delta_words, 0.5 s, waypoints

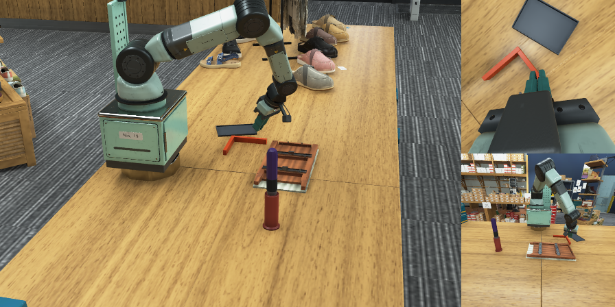R 88 833 2004, -38 86 34, 67 0 74, 6. Camera 901, -1 43 90, 100 1 0

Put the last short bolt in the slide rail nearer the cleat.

R right 83 up 5 near 85 tipnear 15 cw 33 tipright 9 close 1
